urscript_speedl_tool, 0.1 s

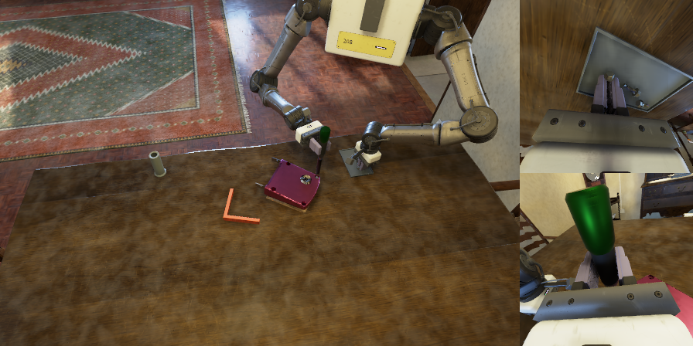R 208 889 843, 48 0 -87, -87 0 -48, 29. L 403 1078 919, 0 100 0, -41 0 91, 5. Base. Camera 1095, -1 77 63, 100 1 0

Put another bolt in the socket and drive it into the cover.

speedl(in_tool([0.061, -0.004, 0.013, 0.00, 0.00, 0.00]), a=5) # right
rq_move(207) # right
speedl(in_tool([0.003, -0.007, -0.033, 0.00, 0.00, 0.00]), a=5) # left
rq_move(255) # left
set_base([0.000, 0.000, 0.00])
